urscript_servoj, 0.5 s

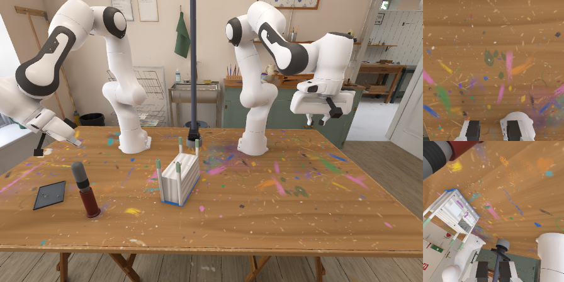R joints -25 -5 5 140 31 75 -1, 446 -405 237, -21 59 -78, -62 -70 -37, 11. L joints -44 -30 23 146 13 62 -30, 430 491 330, 1 0 -100, 0 -100 0, 27. Camera 1107 108 591, -89 0 -45, -1 100 1
servoj([-0.4444, -0.0870, 0.0946, 2.4389, 0.5355, 1.3025, -0.0239]) # right
rq_move(221) # right
servoj([-0.7714, -0.5171, 0.4000, 2.5529, 0.2285, 1.0775, -0.5292]) # left
rq_move(168) # left

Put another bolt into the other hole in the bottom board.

servoj([-0.4568, 0.0234, 0.0766, 2.4158, 0.2659, 1.0680, -0.2158]) # right
